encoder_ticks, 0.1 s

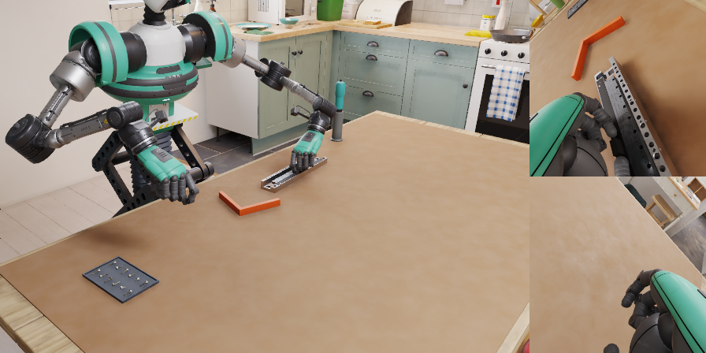R joints 25 53 -7 109 55 -75 5, 525 -326 143, 0 -1 -100, 96 27 0, 29, tips 16 16 107, 16 77 108, 6 44 74, -10 40 66, -21 39 59. L joints 31 59 -36 97 95 -68 -67, 443 245 16, 0 -1 -100, -12 99 -1, 14, tips 17 -27 106, 17 -67 108, 7 -44 73, -10 -40 64, -21 -39 58. Torso joints 234. Base. Camera 1349 -931 658, -61 68 -41, 74 67 1
2328,2652,1971,3288,2679,1195,2100,29,16,16,107,16,77,108,6,44,74,-10,40,66,-21,39,59,2403,2715,1643,3155,3125,1270,1286,14,17,-27,106,17,-67,108,7,-44,73,-10,-40,64,-21,-39,58,234,0,0,2048

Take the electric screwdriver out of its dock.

2329,2652,1971,3288,2679,1194,2100,29,15,16,107,16,77,108,6,44,74,-10,40,66,-21,39,59,2403,2715,1643,3155,3125,1270,1286,14,17,-27,106,17,-68,108,7,-44,73,-10,-40,66,-21,-39,59,234,0,0,2048
